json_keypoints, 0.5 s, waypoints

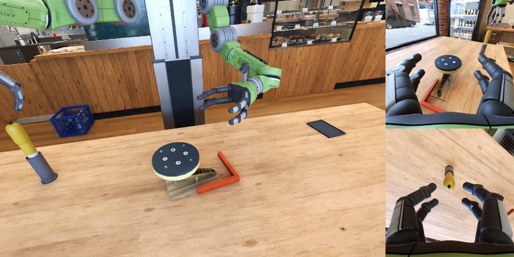R 470 -505 264, 2 2 -100, -51 86 1, 50, tips 18 -33 147, 18 33 147, -18 33 147, -18 -33 146. L 510 66 204, 49 -86 -11, -87 -50 0, 110, tips 19 63 147, 18 -63 147, -18 -62 147, -18 62 147. Base. Camera 971 -53 437, -84 8 -53, 14 99 -7
{"right": {"points": [467.9, -508.0, 383.8, 487.9, -535.4, 263.5, 452.2, -475.1, 264.2], "thumb": [18.4, -32.9, 146.8], "index": [18.4, 33.2, 146.5], "middle": [-18.4, 33.4, 146.7], "ring": [-18.4, -33.1, 146.3]}, "left": {"points": [450.7, 169.3, 216.9, 453.9, 33.7, 203.6, 566.3, 98.2, 203.8], "thumb": [18.5, 62.8, 146.7], "index": [18.4, -62.8, 146.8], "middle": [-18.4, -62.5, 147.1], "ring": [-18.4, 62.5, 146.8]}, "base": [0.0, 0.0, 0.000]}

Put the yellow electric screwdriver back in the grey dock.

{"done": true}
